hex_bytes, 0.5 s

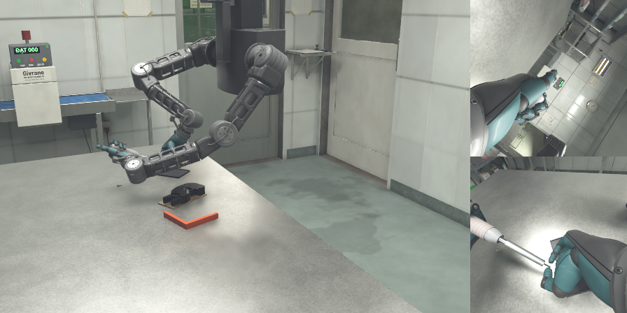R -302 641 1932, -26 74 -62, -56 41 72, 4, tips 18 33 106, 18 61 108, 6 43 74, -10 40 66. L -479 502 1896, -15 -76 63, 64 -56 -53, 0, tips 67 -94 80, 21 -34 70, 5 -30 60, -11 -29 56. Base. Camera 700, 0 30 95, 100 1 0

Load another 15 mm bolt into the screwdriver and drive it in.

800800800800800800F628008008008008008008008008008008008008F999C7997A27F6923FFF800800800800800800800800800800800800800800800
